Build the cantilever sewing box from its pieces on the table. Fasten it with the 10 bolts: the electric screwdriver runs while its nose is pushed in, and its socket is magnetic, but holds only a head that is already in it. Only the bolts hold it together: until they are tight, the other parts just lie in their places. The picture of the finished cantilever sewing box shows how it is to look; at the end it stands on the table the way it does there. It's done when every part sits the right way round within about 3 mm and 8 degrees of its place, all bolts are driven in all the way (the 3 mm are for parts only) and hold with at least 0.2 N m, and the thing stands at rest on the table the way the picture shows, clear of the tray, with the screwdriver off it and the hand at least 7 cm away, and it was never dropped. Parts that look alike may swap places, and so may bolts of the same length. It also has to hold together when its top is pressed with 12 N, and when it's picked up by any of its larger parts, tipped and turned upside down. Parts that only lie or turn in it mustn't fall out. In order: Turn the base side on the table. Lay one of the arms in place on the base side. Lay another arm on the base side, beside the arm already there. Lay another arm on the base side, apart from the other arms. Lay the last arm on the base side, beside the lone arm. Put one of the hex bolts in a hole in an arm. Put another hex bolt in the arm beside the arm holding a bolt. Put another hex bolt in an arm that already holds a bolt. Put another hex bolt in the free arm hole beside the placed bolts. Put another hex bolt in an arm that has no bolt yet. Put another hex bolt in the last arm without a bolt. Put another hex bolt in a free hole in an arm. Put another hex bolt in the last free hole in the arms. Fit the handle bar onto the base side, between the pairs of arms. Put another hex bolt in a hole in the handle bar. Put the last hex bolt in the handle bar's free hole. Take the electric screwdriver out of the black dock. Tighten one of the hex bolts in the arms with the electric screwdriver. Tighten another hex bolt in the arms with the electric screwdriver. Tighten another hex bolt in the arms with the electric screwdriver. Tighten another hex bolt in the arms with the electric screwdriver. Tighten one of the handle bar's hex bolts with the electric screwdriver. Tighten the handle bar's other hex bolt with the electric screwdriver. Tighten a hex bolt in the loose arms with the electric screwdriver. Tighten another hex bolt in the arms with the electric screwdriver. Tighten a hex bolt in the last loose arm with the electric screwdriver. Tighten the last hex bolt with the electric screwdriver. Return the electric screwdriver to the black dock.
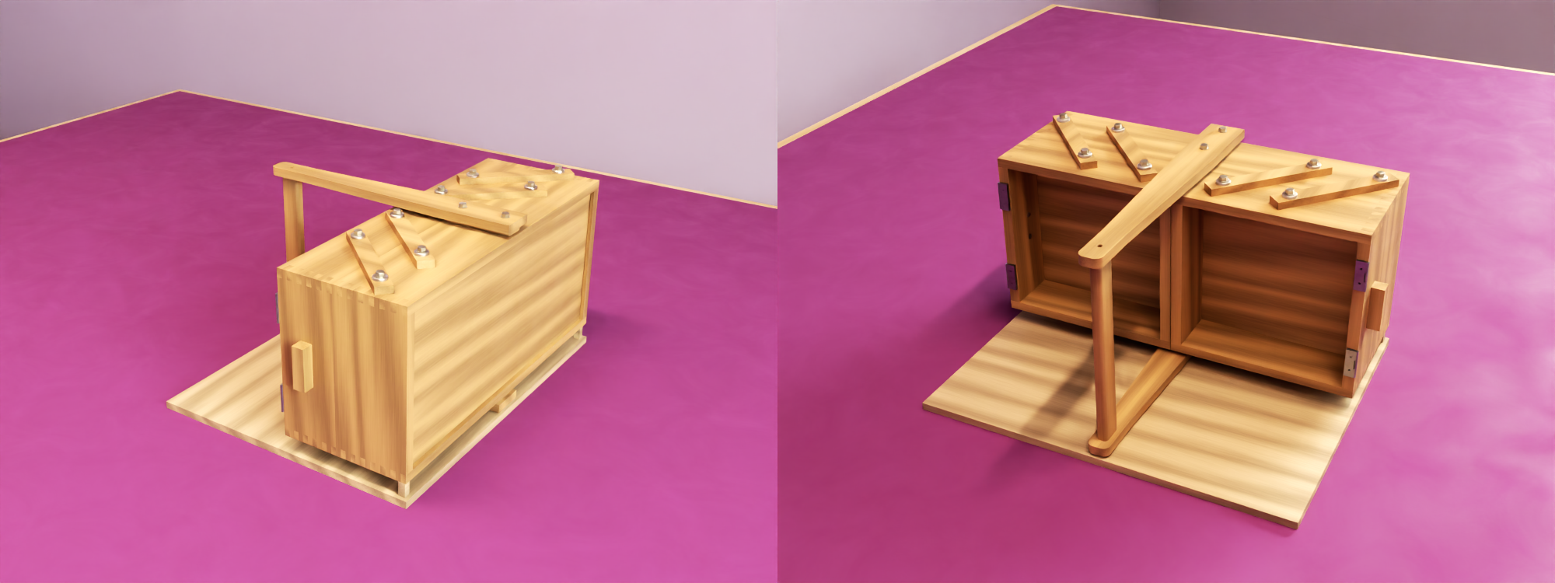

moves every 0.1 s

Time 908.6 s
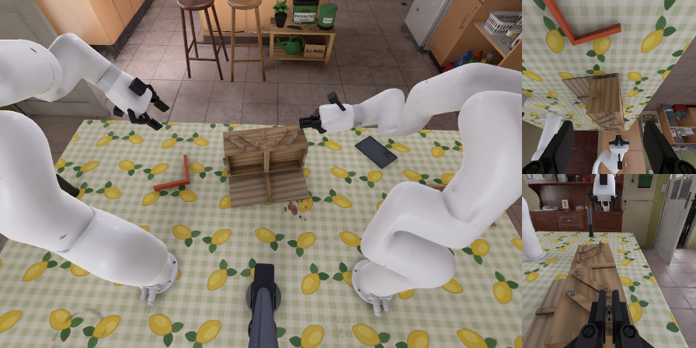C557 R536649403401517499499500600006e598569323 L419636395557582498504500600075e413557298

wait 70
R500501500
R500503500
R500504500
R500503500
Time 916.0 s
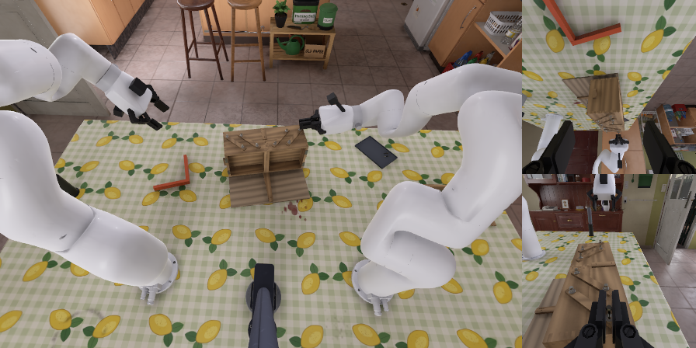C557 R536650403401517499499500600006e598570323 L419636395557582498504500600075e413557298

hold
hold
R500501500
hold
hold
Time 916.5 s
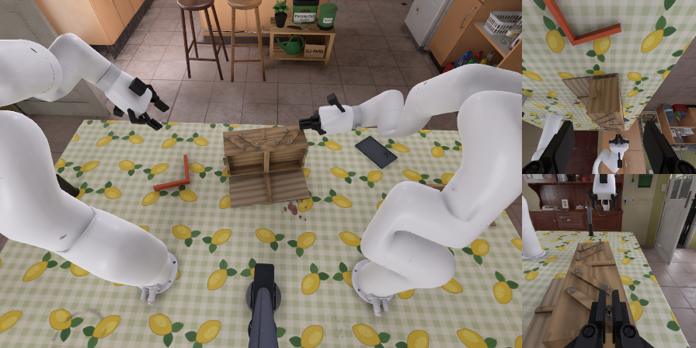C557 R536651403401517499499500600006e598570324 L419636395557582498504500600075e413557298

R500501500
R500502500
R500503500
R500502500
